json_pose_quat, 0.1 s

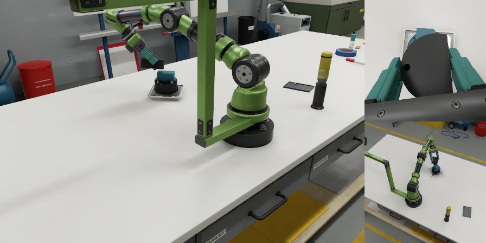R 490 5 913, -44 -49 -75, -82 56 11, 67. Camera -573 751 1269, 69 -58 -44, -65 -76 -2
{"arm": {"position": [0.490, 0.005, 0.913], "rotation": [0.333, 0.455, -0.818, 0.116], "gripper": 0.067}}

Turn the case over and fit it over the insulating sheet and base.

{"arm": {"position": [0.491, -0.006, 0.910], "rotation": [0.354, 0.426, -0.819, 0.151], "gripper": 0.058}}
